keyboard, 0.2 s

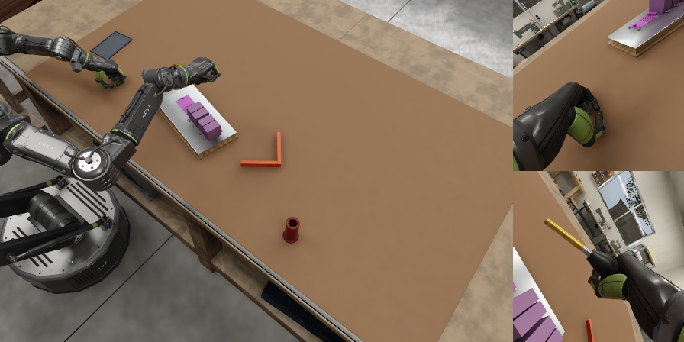R -142 909 921, 48 86 16, 41 -38 83, 0, tips 35 63 103, 20 36 70, 5 35 70, -9 31 64, -22 31 60. L -542 1108 1099, 13 98 -16, -89 4 -46, 0, tips 17 -36 106, 19 -59 108, 6 -43 74, -10 -40 66, -21 -39 60. Base. Camera 1863, 0 84 54, 100 0 0

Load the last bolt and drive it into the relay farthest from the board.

L> a1 x1
